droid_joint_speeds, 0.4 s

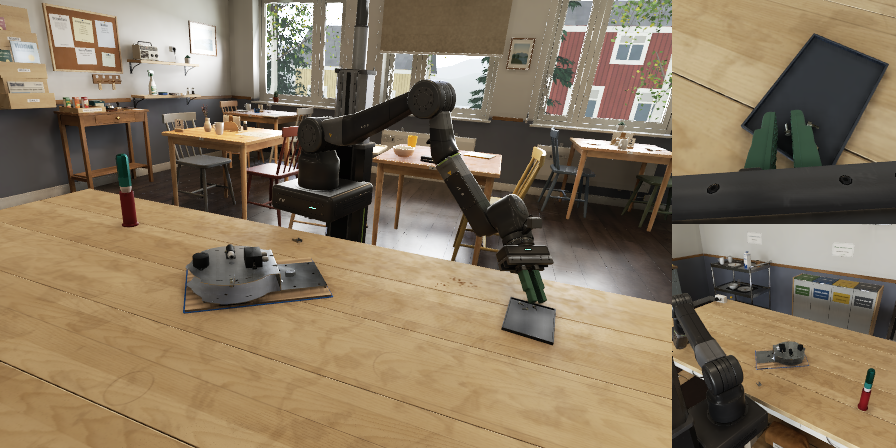R joints -82 77 60 -89 30 -62, 288 772 790, 58 50 -64, 66 -75 1, 12. Torso joints 463. Base. Camera 1214 813 1227, -80 -50 -34, -55 84 5

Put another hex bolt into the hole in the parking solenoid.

[0.00, 0.00, 0.01, -0.02, 0.00, 0.02, 0.89, 0.000, 0.000, 0.000, 0.000]
